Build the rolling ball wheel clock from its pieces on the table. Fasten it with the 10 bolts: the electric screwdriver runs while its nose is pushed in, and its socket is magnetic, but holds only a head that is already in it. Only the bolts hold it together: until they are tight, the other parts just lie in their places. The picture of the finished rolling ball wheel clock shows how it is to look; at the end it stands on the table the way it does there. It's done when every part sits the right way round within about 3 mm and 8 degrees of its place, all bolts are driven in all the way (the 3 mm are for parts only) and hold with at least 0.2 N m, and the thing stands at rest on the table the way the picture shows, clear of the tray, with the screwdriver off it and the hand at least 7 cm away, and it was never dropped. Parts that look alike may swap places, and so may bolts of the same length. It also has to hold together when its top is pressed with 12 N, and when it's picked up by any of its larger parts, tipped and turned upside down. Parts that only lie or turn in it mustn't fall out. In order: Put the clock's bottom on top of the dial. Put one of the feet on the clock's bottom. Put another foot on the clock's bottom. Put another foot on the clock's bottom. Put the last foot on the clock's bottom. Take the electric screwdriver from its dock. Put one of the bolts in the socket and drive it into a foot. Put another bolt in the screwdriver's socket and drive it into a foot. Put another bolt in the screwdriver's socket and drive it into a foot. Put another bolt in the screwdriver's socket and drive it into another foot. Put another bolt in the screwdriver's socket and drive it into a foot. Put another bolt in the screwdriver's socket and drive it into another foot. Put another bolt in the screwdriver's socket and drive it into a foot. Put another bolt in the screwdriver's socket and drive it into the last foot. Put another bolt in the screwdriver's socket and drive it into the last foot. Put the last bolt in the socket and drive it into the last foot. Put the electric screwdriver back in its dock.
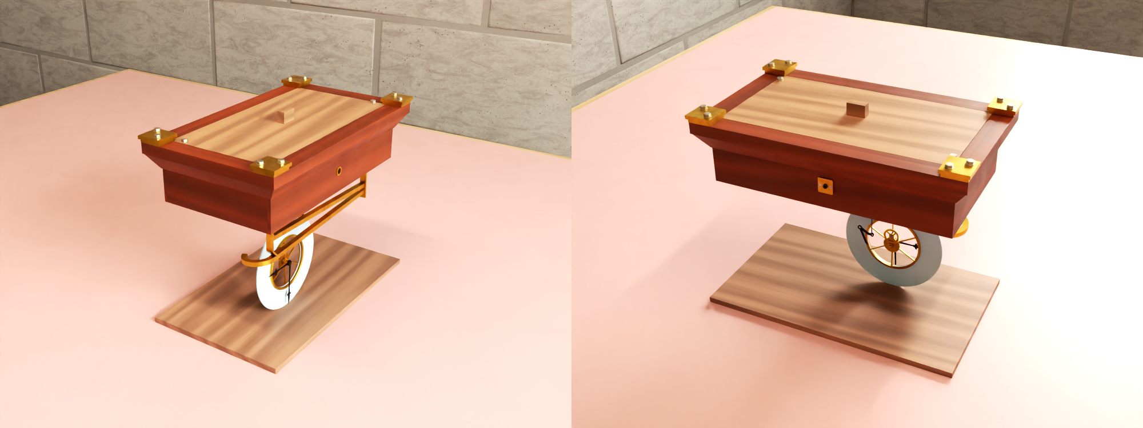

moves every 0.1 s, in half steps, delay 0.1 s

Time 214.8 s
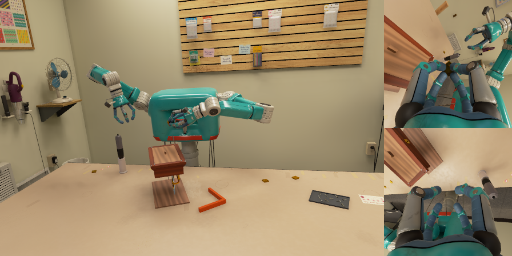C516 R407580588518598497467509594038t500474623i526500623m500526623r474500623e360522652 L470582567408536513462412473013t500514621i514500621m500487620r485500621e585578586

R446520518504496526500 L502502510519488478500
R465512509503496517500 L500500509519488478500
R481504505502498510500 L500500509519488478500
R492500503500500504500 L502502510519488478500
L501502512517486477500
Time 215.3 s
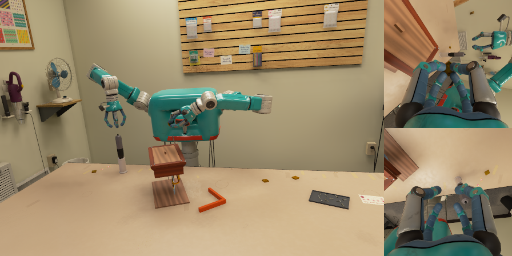C516 R395585591500600500463500593038t500474623i526500623m500526623r474500623e359522653 L470584569416553511449428453013t500514621i514500621m500487620r485500621e583566586

L501504512517486477500
L500504509516486479500
R502496501 L500502509516484479500
L500500511516482479500
L501500512514482478500
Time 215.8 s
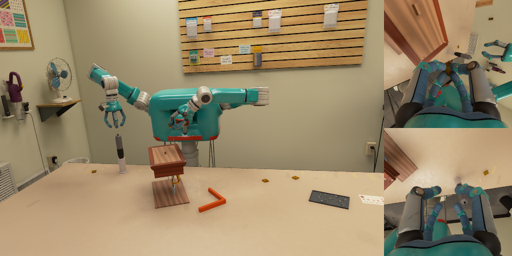C516 R395585591500600500463500593038t500474623i526500623m500526623r474500623e360522653 L471586572427567509445449434013t500514621i514500621m500487620r485500621e579556586

L502502510514484478500e479460502
L500502509513482480500
L499502508513482480500
L499504508512482479500
L499504506512480479500
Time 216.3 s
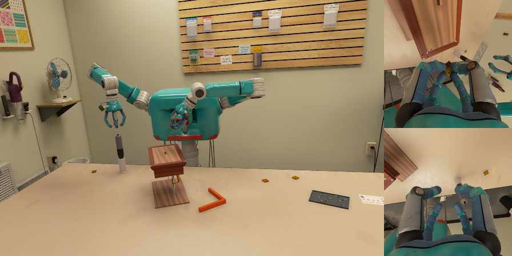C516 R395585591500600500463500593038t500474623i526500623m500526623r474500623e359521653 L471588574440580508449470419013t500514621i514500621m500487620r485500621e573547586

L499506506512478479500
L499506506510478478500
L502504505507480479500
L501504507507478479500
L499504506507476479500
